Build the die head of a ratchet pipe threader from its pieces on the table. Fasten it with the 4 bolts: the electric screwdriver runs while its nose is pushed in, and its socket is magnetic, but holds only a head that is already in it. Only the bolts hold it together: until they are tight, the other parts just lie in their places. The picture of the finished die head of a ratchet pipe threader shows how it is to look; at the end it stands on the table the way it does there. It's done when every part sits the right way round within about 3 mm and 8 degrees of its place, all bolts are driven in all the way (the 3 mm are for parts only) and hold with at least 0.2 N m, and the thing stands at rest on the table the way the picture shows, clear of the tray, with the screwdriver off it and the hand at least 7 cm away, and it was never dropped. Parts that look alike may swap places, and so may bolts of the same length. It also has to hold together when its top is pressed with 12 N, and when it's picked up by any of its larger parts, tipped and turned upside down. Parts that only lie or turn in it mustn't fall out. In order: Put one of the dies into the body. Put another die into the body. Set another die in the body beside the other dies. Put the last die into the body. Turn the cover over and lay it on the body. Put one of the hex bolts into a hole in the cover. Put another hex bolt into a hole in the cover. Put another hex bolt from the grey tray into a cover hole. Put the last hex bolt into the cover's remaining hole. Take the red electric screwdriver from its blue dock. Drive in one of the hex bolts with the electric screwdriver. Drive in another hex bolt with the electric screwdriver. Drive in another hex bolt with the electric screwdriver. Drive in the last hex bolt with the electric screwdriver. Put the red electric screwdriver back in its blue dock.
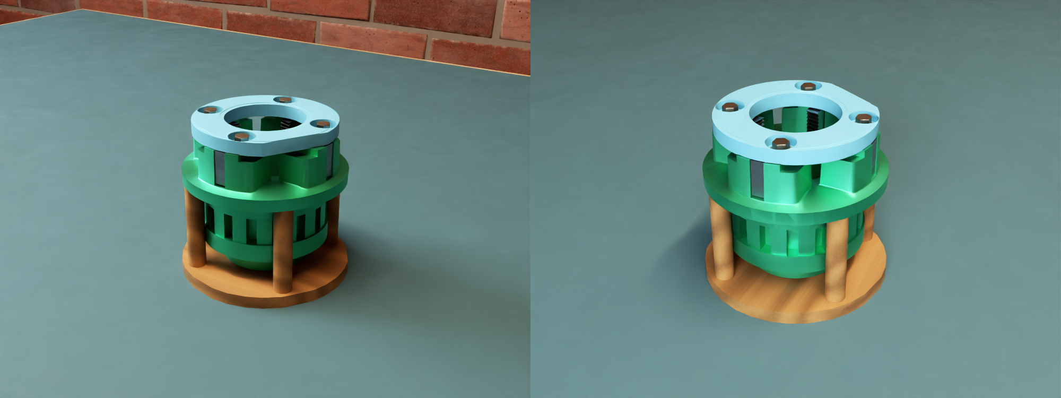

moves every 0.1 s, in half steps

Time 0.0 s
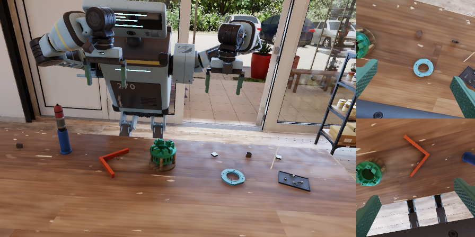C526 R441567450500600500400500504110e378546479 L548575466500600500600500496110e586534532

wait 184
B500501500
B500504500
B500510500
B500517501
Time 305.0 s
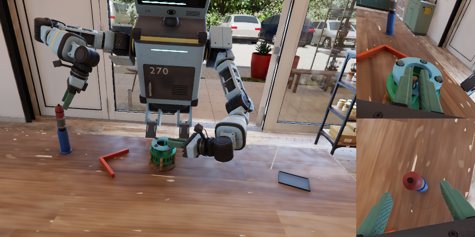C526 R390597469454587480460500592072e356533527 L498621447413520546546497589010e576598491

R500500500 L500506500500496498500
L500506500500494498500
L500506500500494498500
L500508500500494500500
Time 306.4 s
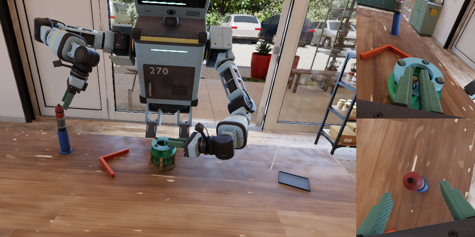C526 R390597469454587480460500592072e356533527 L498621447411521541541497591010e579600494

L500496500498500500500
L500496500500504500500
L500498500500506500500
L500500500500506500500
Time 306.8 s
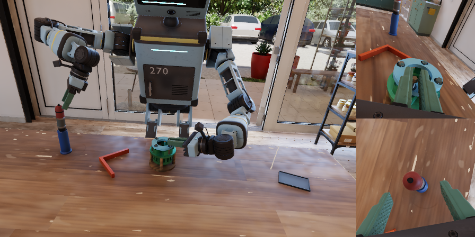C526 R390597469454587480460500592072e356533527 L498621447412521543543497590010e578599493

L500500500500508500500
L500500500500508500500
L500500500500508500500
L500502500500506500500
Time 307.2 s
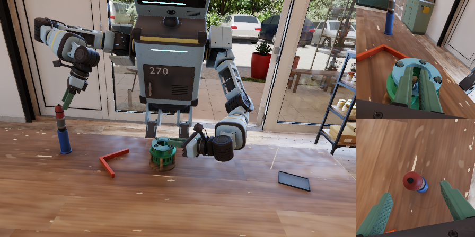C526 R390597469454587480460500592072e356533527 L498621447415520548549497587010e575597491

L500502500500506500500
L500502500500508500500
L500502500500508500500
L498502500500506498500
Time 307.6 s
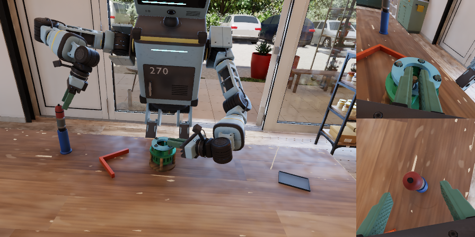C526 R390597469454587480460500592072e356533527 L498621447417520552553497585010e571596489

L500502500500506498500
L500502500
L500506500
L498508500
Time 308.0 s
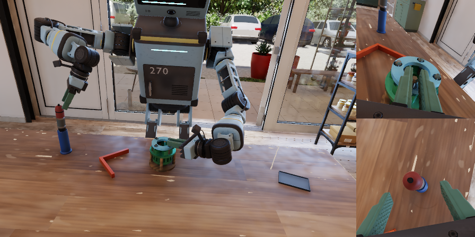C526 R390597469454587480460500592072e356533527 L498621447419521554555497583010e569595487

L500510500
L500500500500500500500
hold
hold
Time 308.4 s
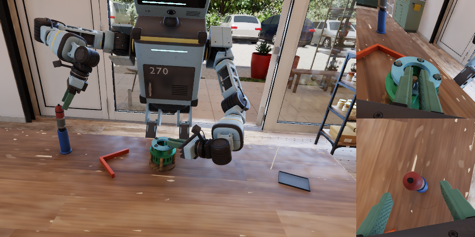C526 R390597469454587480460500592072e356533527 L498621447419520555555497583010e569595487

hold
hold
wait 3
L498498500
hold
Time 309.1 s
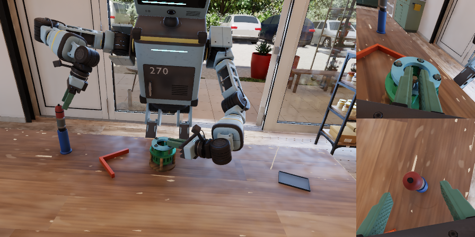C526 R390597469454587480460500592072e356533527 L498621447419520554555497583010e569595487

L500498500500496500500
L500498500500494500500
L502500502500492500500
L500500500500492500500
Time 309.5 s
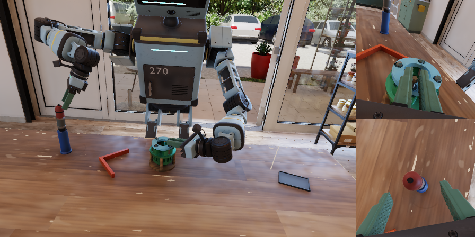C526 R390597469454587480460500592072e356533527 L498621447416521550551497586010e572596489

L500502500500494500500
L498500500500494500500
L500500500500492500500
L502500498500492500500
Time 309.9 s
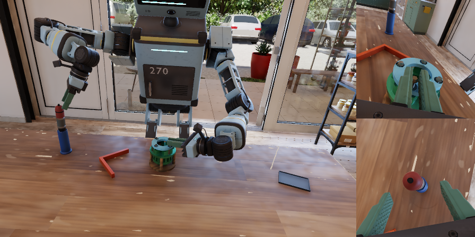C526 R390597469454587480460500592072e356533527 L498621447414521546547497588010e575598491

L502502500500494500500
L500502500500494500500
L500502500500492500500
L500502498500492500500
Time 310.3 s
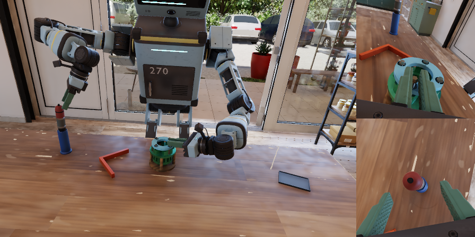C526 R390597469454587480460500592072e356533527 L498621447411521541542497591010e578600493

L500504500
L500506500
L500508500
L500512500
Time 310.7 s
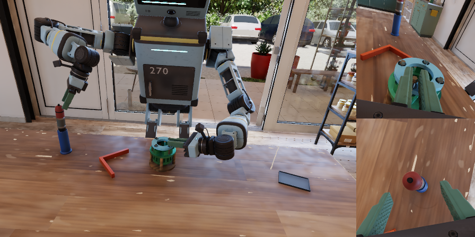C526 R390597469454587480460500592072e356533527 L498621446411520541541497591010e578600494

L500500500500500500500
hold
hold
hold
hold
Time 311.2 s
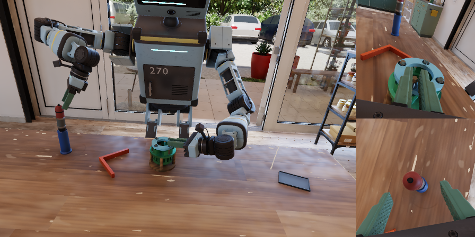C526 R390597469454587480460500592072e356533527 L498621446411520541541497591010e578600494

hold
hold
L498502500500500498500
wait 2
L500504500
hold
L498502502
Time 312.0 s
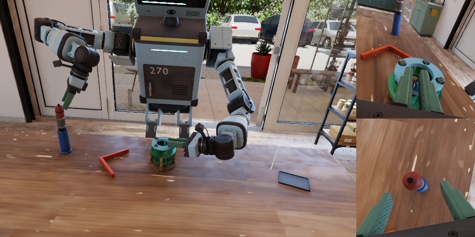C526 R390597469454587480460500592072e356533527 L498621446411520541541497591010e578600494

L500502502
L502502500
L500502498
hold
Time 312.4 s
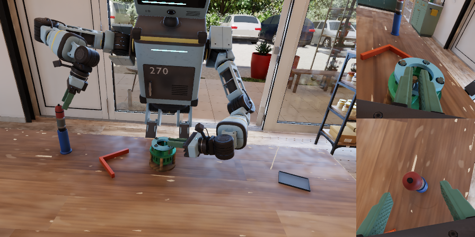C526 R390597469454587480460500592072e356533527 L498621446411520541541497591010e578600494

L498502500
L500502500
hold
L500502500
